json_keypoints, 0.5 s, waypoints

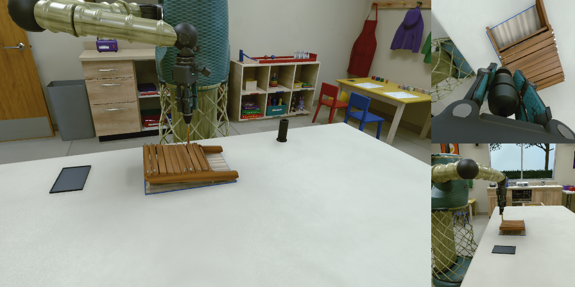R 553 -23 216, 0 0 -100, 86 -51 0, 35. Base. Camera 1463 4 517, -89 8 -45, 8 100 2
{"arm": {"points": [553.4, -23.5, 335.6, 529.7, -8.8, 215.7, 577.0, -37.2, 215.6]}, "base": [0.0, 0.0, 0.000]}

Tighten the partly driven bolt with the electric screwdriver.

{"arm": {"points": [552.2, -23.7, 332.9, 532.7, -11.6, 212.9, 571.5, -35.1, 212.9]}, "base": [0.0, 0.0, -0.001]}
